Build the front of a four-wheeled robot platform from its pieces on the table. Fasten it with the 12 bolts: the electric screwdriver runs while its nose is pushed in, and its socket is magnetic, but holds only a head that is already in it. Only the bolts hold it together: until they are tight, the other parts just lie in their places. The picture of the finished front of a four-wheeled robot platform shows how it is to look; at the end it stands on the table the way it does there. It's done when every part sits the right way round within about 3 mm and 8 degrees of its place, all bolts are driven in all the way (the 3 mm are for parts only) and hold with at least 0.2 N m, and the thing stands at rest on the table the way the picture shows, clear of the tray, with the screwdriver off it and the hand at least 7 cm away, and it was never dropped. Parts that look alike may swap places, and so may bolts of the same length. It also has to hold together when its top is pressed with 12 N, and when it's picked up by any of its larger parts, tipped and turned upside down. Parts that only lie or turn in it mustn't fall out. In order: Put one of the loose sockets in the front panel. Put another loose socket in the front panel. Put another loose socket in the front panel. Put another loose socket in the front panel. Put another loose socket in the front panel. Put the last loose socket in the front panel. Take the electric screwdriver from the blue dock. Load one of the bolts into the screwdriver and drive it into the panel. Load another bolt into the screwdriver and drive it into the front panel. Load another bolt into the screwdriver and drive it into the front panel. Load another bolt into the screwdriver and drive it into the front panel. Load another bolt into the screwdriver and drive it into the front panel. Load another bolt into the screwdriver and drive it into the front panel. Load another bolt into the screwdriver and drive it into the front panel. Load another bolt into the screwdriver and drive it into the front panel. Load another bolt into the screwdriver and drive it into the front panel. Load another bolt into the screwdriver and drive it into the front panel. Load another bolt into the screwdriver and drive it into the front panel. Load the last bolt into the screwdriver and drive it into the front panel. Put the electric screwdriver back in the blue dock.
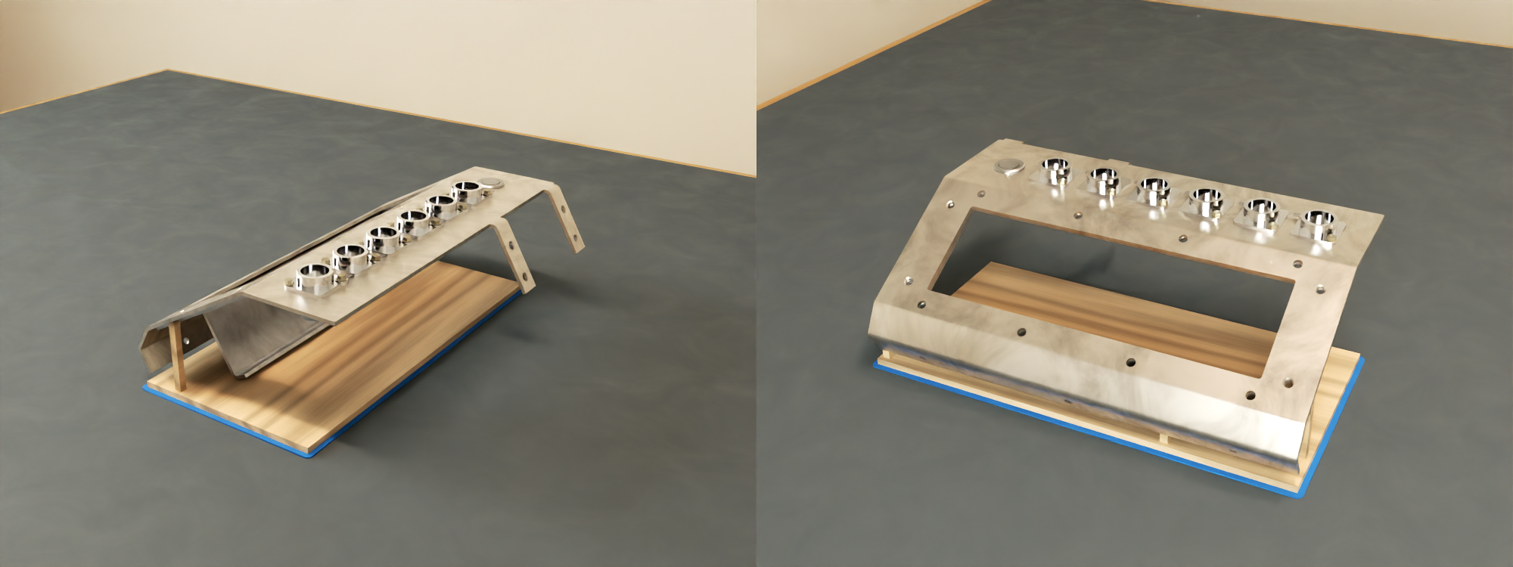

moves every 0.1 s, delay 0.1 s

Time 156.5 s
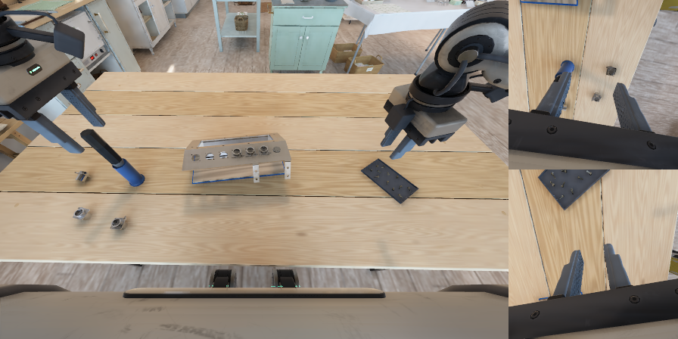C555 R583570316519598503514501401028e626523266 L423555306501600500507500400056e376507251 E500555

R512498498500500497500 L464535492500471500500
R506500499 L463535492500472500500
L462536490499473501500
L462535491500474501500e498526472
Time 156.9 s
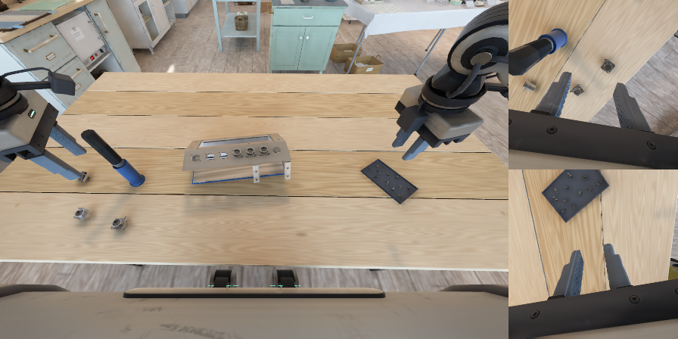C555 R586571315521598503514500401028e626523264 L409569302501600500543500410056e372519242 E500555

L464534492500475501500
L464533492500476500500
L464534491500477500500e502511479
L465534491500479501500
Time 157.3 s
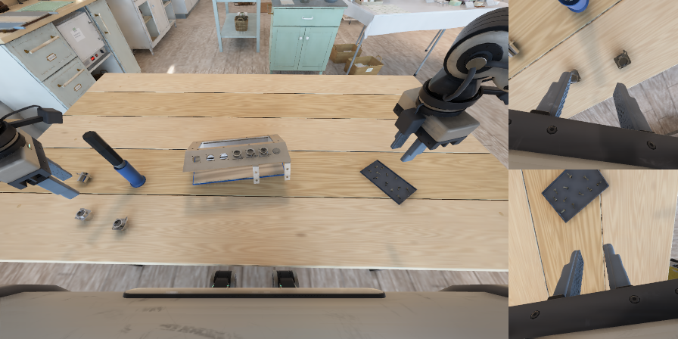C555 R586572315521598503514500401028e626523264 L393585299501600500573499432056e372530231 E500555

L466533491500482501500
L473531493501487500500e500499491
L481528495501491500500
L490524498
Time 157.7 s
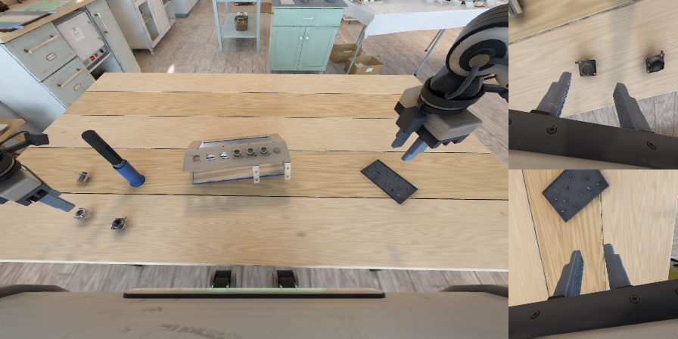C555 R586570315521598503514500401028e626522264 L380598295501600500587499451056e373530225 E500555

L496518500500499501500
R500500500 L499511499e499494505
L500503499500500500500
L500500500
